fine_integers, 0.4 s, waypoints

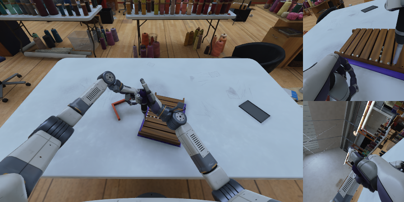R 487 87 257, -19 95 26, 97 14 19, 0, tips 67 95 78, 21 36 76, 5 35 74, -11 33 71, -29 45 71. L 606 96 55, -31 -17 -94, -49 87 0, 0, tips 18 -41 106, 20 -52 107, 7 -45 62, -10 -43 56, -22 -42 51. Base. Head 0 49. Camera 128 0 648, 65 0 -76, 0 -100 0
48730,8719,25698,-7925,-11897,-13242,0,6694,9542,7794,2111,3592,7649,489,3541,7448,-1114,3344,7077,-2901,4466,7074,60594,9615,5497,6994,-27017,1335,0,1803,-4135,10556,1961,-5248,10739,678,-4506,6249,-979,-4339,5566,-2171,-4159,5073,0,0,0,12,8620

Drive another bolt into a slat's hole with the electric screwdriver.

48671,8774,25183,-7943,-11946,-13229,0,6421,9575,7971,2112,3583,7149,503,3727,6734,-1158,3645,6463,-2904,4449,6940,60572,9615,5514,6994,-27019,1332,0,1884,-4627,10306,2008,-4783,10495,678,-4509,6243,-991,-4299,5571,-2126,-4130,5106,-1,24,-1,37,8620
